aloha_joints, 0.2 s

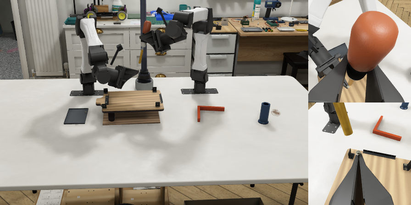R joints 18 6 111 58 22 84, 291 -42 212, -25 89 -37, 92 34 19, 2. L joints 32 -1 85 69 27 96, 231 -8 357, -29 -87 -40, -81 45 -38, 29. Camera 1876 -40 835, -90 5 -44, 5 100 0
[0.554, -0.018, 1.485, 1.199, 0.468, 1.670, 0.39, 0.312, 0.113, 1.934, 1.008, 0.377, 1.459, 0.02]

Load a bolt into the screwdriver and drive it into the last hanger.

[0.554, -0.016, 1.485, 1.191, 0.477, 1.670, 0.25, 0.312, 0.113, 1.934, 1.008, 0.377, 1.459, 0.00]
